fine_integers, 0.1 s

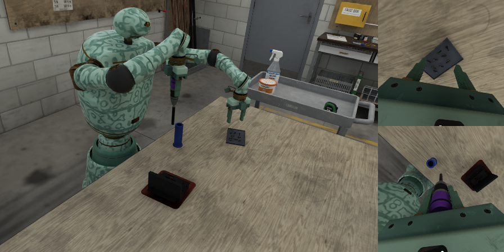R 427 -55 305, 0 0 -100, 86 -51 0, 35. L 592 278 92, 0 0 -100, 53 85 0, 68. Base. Camera 1030 -970 784, -43 75 -50, 84 53 9
42674,-5461,30527,27247,15565,-47,3533,59158,27849,9167,-8639,-30177,-69,6846,0,0,0

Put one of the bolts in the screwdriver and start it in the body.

42676,-5434,30616,27245,15572,-48,2533,60233,28017,7735,-11062,-29373,-67,3291,-1,2,0
